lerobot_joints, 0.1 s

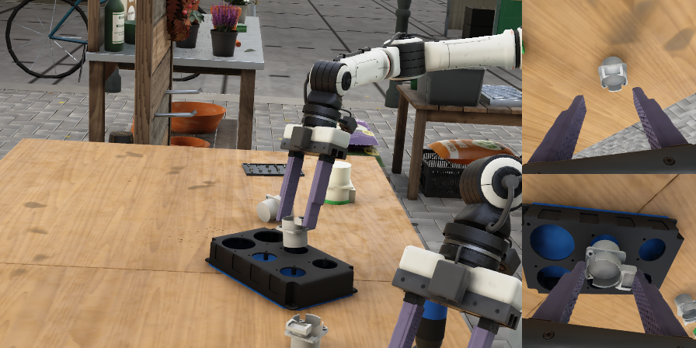R joints 80 12 -86 70 81 -67 22, 577 42 866, 19 33 -93, -60 79 16, 61. L joints 60 80 -64 71 65 -64 50, 490 707 884, 31 38 -87, -79 61 -2, 63. Torso joints 341. Base. Camera 690 1506 1363, -3 -96 -27, -100 1 6
{"right_j1.pos": 80.3, "right_j2.pos": 12.1, "right_j3.pos": -85.9, "right_j4.pos": 70.4, "right_j5.pos": 81.3, "right_j6.pos": -66.9, "right_j7.pos": 22.4, "right_grip.pos": 48, "left_j1.pos": 60.4, "left_j2.pos": 79.5, "left_j3.pos": -64.4, "left_j4.pos": 71.4, "left_j5.pos": 65.3, "left_j6.pos": -63.8, "left_j7.pos": 49.6, "left_grip.pos": 50, "t1.pos": 341.4, "forward.pos": 0.0, "left.pos": 0.0, "turn_left.pos": 0.0}

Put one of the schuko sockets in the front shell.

{"right_j1.pos": 80.4, "right_j2.pos": 12.1, "right_j3.pos": -85.9, "right_j4.pos": 70.5, "right_j5.pos": 81.3, "right_j6.pos": -66.9, "right_j7.pos": 22.4, "right_grip.pos": 40, "left_j1.pos": 58.1, "left_j2.pos": 78.4, "left_j3.pos": -65.5, "left_j4.pos": 69.0, "left_j5.pos": 62.8, "left_j6.pos": -59.3, "left_j7.pos": 50.5, "left_grip.pos": 50, "t1.pos": 341.4, "forward.pos": 0.0, "left.pos": 0.0, "turn_left.pos": 0.0}
